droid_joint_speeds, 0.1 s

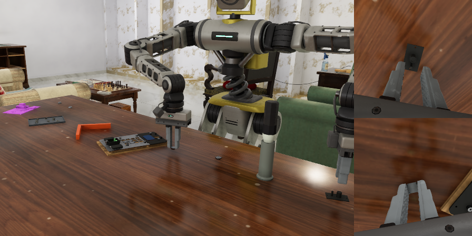R joints 77 10 -101 83 -101 76 57, 424 14 791, -1 1 -100, 32 -95 -1, 16. L joints 105 82 -129 84 -85 66 113, 373 533 822, 0 0 -100, 92 39 0, 25. Torso joints 389. Base. Camera 1239 701 1194, -74 -61 -28, -64 77 2

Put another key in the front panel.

[0.20, 0.33, 0.08, 0.34, 0.10, 0.09, -0.43, 0.91, 0.01, 0.01, 0.00, 0.01, -0.01, 0.00, 0.01, 0.77, 0.000, 0.000, 0.000, 0.00]
